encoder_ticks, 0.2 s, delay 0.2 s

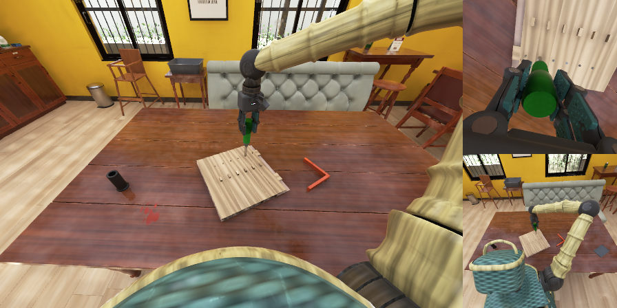R joints 147 36 38 115 -53 -66 41, 648 -190 187, 1 0 -100, -14 99 0, 36. Torso joints 456. Base. Camera 130 -17 549, 71 -14 -69, -20 -98 0
3719,2460,2475,3351,1451,1299,2517,36,456,0,0,2048

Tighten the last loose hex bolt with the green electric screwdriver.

3722,2461,2475,3352,1454,1297,2515,0,456,0,0,2048
